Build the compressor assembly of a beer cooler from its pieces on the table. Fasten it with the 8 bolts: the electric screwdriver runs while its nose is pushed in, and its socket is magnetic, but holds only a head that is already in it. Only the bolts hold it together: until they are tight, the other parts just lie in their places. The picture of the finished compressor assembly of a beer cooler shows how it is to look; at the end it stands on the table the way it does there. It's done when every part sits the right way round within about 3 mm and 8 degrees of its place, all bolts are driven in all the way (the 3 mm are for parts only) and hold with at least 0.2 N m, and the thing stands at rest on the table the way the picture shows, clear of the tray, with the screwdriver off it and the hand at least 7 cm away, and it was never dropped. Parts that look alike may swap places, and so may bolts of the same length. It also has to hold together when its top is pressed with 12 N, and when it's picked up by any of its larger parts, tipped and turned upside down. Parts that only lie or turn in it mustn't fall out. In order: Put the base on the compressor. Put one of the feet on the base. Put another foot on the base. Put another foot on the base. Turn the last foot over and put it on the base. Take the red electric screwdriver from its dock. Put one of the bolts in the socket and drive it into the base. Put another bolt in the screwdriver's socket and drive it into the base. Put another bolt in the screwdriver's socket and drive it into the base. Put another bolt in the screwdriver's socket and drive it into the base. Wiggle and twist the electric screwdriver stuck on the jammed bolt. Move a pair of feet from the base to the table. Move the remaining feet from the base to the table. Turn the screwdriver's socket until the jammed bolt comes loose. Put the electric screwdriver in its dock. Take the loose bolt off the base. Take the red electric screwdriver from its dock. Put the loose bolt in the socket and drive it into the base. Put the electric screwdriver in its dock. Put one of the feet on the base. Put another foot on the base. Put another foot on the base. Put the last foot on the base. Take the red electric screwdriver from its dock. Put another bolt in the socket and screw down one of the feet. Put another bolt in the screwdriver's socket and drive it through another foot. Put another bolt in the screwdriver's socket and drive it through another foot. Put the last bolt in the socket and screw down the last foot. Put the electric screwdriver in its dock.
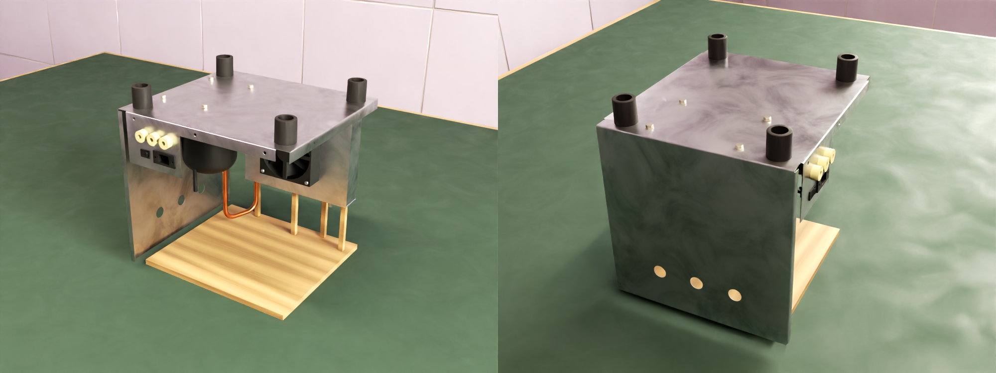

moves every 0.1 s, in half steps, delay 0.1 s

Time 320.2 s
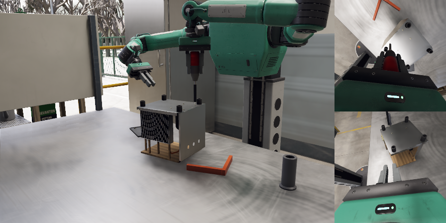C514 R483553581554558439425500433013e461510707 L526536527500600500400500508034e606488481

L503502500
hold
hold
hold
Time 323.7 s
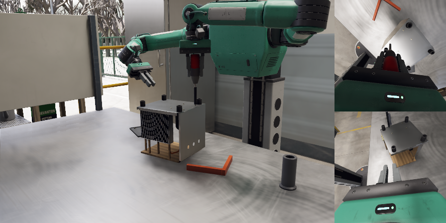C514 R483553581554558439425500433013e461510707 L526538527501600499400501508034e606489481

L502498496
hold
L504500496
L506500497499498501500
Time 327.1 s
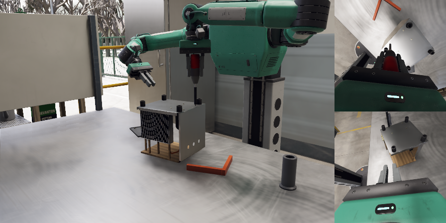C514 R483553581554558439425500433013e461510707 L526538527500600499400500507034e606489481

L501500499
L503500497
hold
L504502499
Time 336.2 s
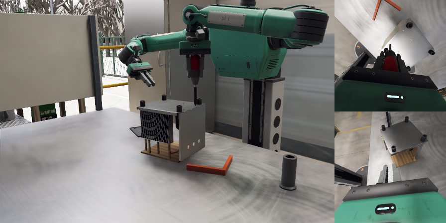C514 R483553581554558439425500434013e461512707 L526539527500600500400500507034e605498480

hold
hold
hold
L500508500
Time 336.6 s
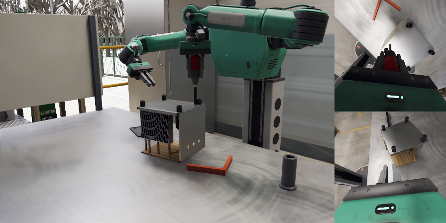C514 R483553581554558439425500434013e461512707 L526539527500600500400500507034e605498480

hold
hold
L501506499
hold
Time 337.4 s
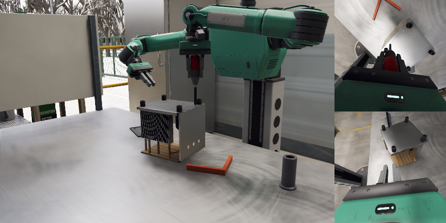C514 R483553581554558439425500434013e461512707 L526539527500600500400500507034e605498480

L503508500
hold
L501506501
hold
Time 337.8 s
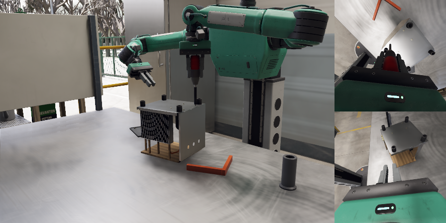C514 R483553581554558439425500434013e461512707 L526539527500600500400500507034e605498480

hold
L501508499
hold
hold
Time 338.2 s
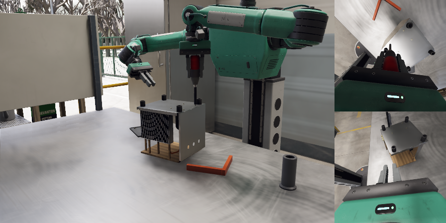C514 R483553581554558439425500433013e461512707 L526539527500600500400501507034e605498480

hold
hold
hold
hold
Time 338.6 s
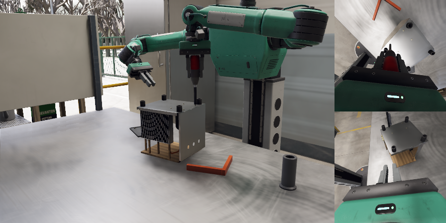C514 R483553581554558439425500434013e461512707 L526539527500600500400500507034e605498480

hold
L503506500e486584505
hold
L503510497
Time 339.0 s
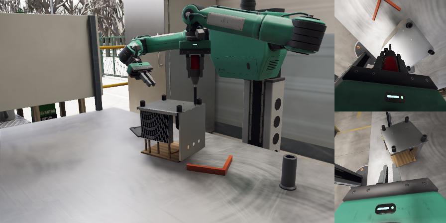C514 R483553581554558439425500434013e461514707 L526539527500600500400500508034e603508481

L503506497
hold
L506504500
hold
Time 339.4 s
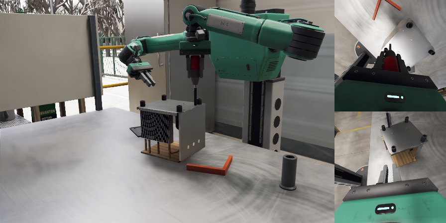C514 R483553581554558439425500434013e461514707 L526539527500600500400500508034e603508481

L504508502
L501508501
hold
L500504500
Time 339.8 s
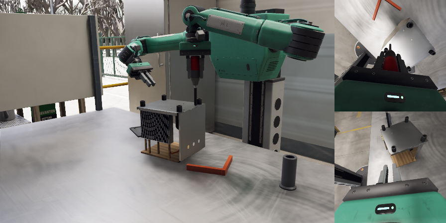C514 R483553581554558439425500434013e461514707 L526540527500600500400501507034e603508481

L499506499
L500508497
hold
L503506497
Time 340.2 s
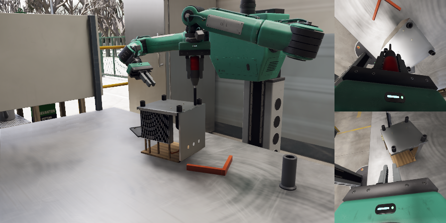C514 R483553581554558439425500434013e461514707 L526540527501600500400501508034e603508481

L504506499
hold
L503508500
hold
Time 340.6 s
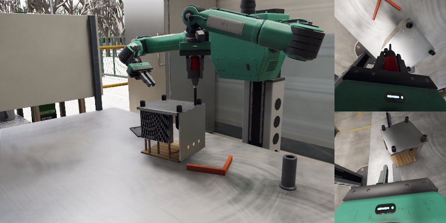C514 R483553581554558439425500434013e461514707 L526540527500600500400500508034e603508481

hold
hold
hold
hold
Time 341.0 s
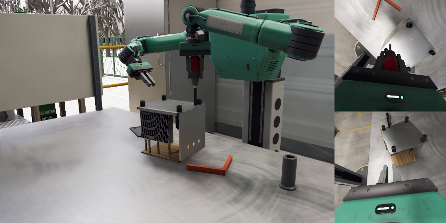C514 R483553581554558439425500434013e461514707 L526540527500600500400500508034e603508481

hold
Le487564509
R503502500
R500508500503502503500
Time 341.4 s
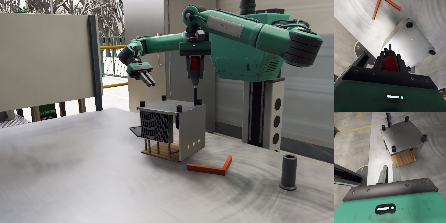C514 R483554581554558439425500434013e461514707 L526540527501600500400501508034e601515482

R499516501508502506500 L501506499
R498528504514504509500
R497540505518504514500
R493550507523506517500
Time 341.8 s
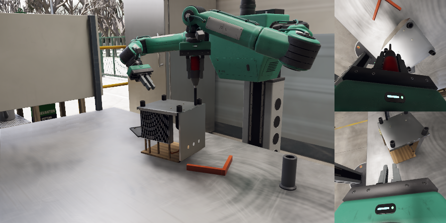C514 R482560582548567444424501435013e460513705 L526540527500600500400500508034e601515482

R491558508527508519506
R491562511529508520500e486488467
R491562511530508521500 Le501504501
R488560511530508521500e487494458
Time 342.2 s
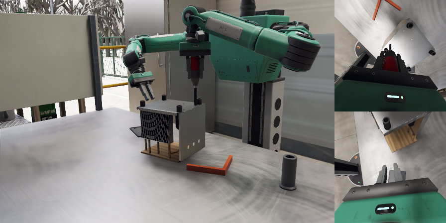C514 R480573584535583457420503440019e458511699 L526540527500600500400500508034e601516482

R488560511530508521500
R491564514530508521500
R489556512528508523500
R491560514530508521500
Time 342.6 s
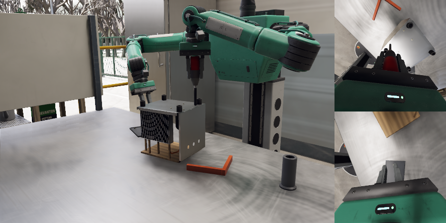C514 R477587587519595475416502446019e455511690 L526540527500600500400500508034e601516482

R491560511530508521500
R492560509527506519500
R494556508523504517500
R495552507518504514500 L503504500
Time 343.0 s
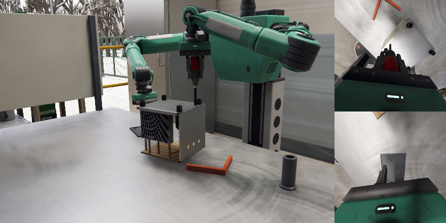C514 R475600589504600494413501450019e454514678 L526540527500600500400500508034e601516482

R496546504511504509500
R497538503507502505500 L503506500
R499524501
R501514501 L501506499
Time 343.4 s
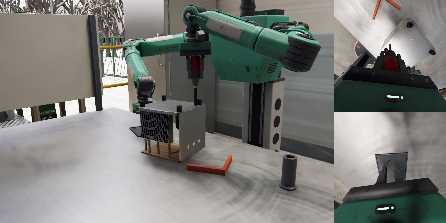C514 R474608590500600500412500452019e454517673 L526540527500600500400500508034e601516482

hold
hold
L501508499
hold
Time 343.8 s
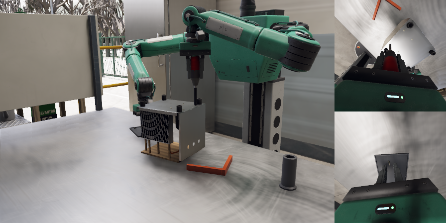C514 R474609590500600500412500452019e454518673 L526540527500600500400501508034e601516482

hold
L503506500
hold
hold
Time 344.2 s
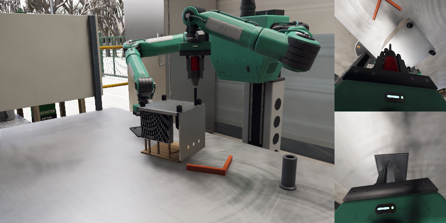C514 R474609590500600500412500452019e454518673 L526540527500600500400500508034e601516482

hold
hold
hold
hold
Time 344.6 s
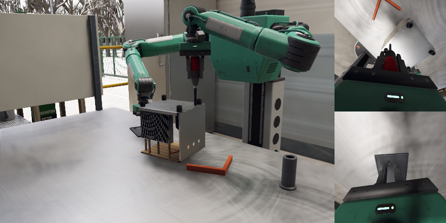C514 R474609590500600500412500452019e454518673 L526540527500600501400500508034e601516482

hold
hold
L501506499
hold
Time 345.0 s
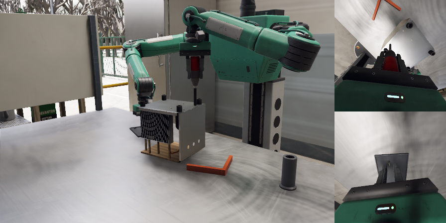C514 R474609590500600500412500452019e454518673 L526540527499600500400499507034e601516482

R503500500
hold
L501506501
L503506503
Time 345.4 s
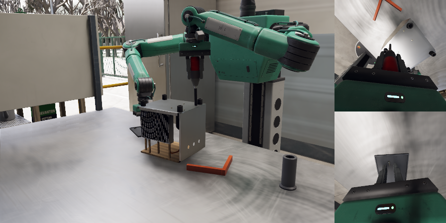C514 R474609590500600500412500452019e454518673 L526540527500600498400500507034e601516482

R501498499
hold
hold
L500508506
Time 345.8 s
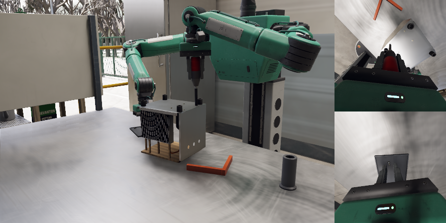C514 R473609590500600500412500452019e454518673 L526540527502600498400502506034e600516482

hold
hold
L500506497
hold
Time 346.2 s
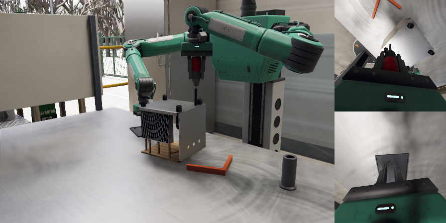C514 R474609589500600500412500452019e454518673 L526540526502600502400502506034e601516482

hold
hold
hold
hold
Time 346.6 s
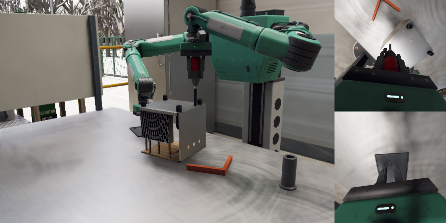C514 R474609590500600500412500452019e454518673 L527540527498600503400498506034e603517482

L496508498
hold
hold
hold
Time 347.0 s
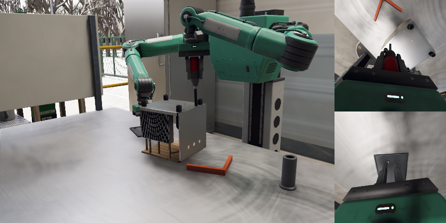C514 R474609590500600500412500452019e454518673 L526540527501600497400501506034e600516482

L500508497
hold
hold
hold
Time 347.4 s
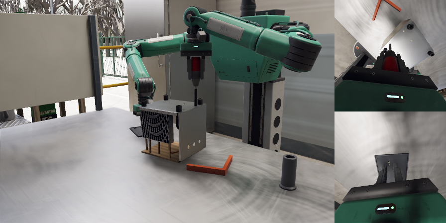C514 R474609590500600500412500452019e454518673 L526541527499600498400499508034e601516482

hold
hold
hold
hold
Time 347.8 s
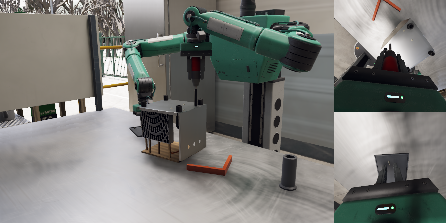C514 R474609590500600500412500452019e454518673 L526541527499600498400499508034e601516482

hold
hold
hold
hold
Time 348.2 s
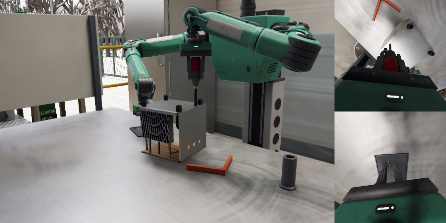C514 R474609590500600500412500452019e454518673 L526541527499600498400499508034e601516482

hold
hold
hold
L499508499
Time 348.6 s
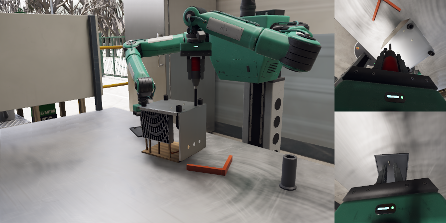C514 R474609590500600500412500452019e454518673 L526541527499600498400500508034e601516482

hold
hold
hold
hold
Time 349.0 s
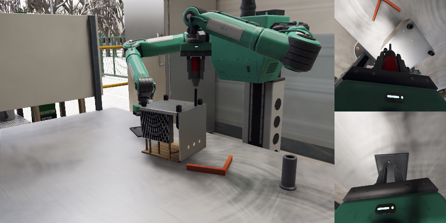C514 R474609590500600500412500452019e454518673 L526541527499600498400499508034e601516482

hold
L499506499
hold
hold
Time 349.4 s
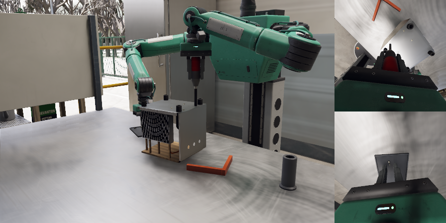C514 R474609590500600500412500452019e454518673 L526541527499600498400500508034e601516482

hold
hold
hold
hold
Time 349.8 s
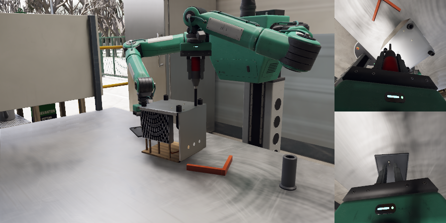C514 R474609590500600500412500452019e454518673 L526541527499600498400500508034e601516482

hold
hold
hold
hold
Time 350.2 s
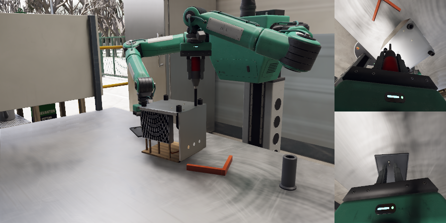C514 R474609590500600500412500452019e454518673 L526541527499600498400500508034e601516482

hold
hold
hold
hold
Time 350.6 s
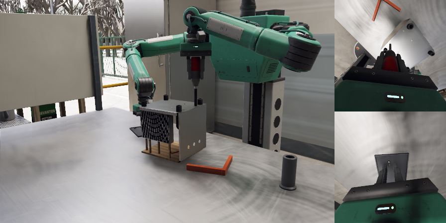C514 R474609590500600500412500452019e454518673 L526541527499600498400500508034e601516482

hold
hold
hold
hold
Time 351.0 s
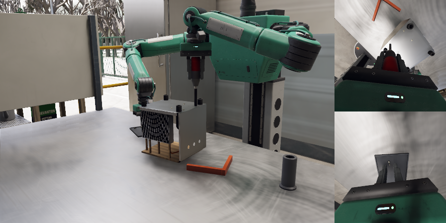C514 R474609590500600500412500452019e454518673 L526541527499600498400500508034e601516482

L499508499
hold
hold
hold
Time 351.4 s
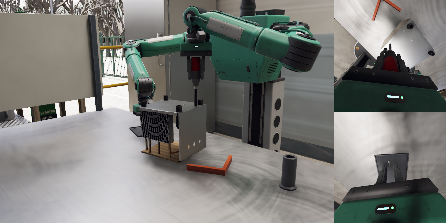C514 R474609590500600500412500452019e454518673 L526541527499600498400500508034e601516482

L499506499
hold
hold
hold
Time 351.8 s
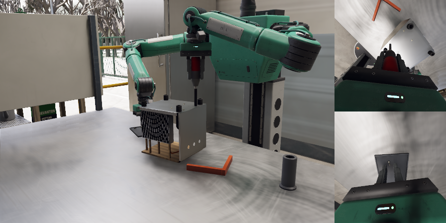C514 R474609590500600500412500452019e454518673 L526541527499600498400500508034e601516482

hold
hold
hold
hold
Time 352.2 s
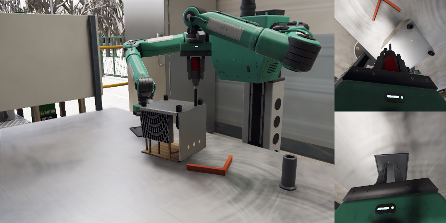C514 R474609590500600500412500452019e454518673 L526541527499600498400500508034e601516482

hold
hold
hold
hold
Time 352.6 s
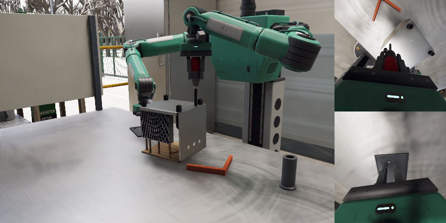C514 R474609590500600500412500452019e454518673 L526541527499600498400500508034e601516482

hold
hold
hold
hold
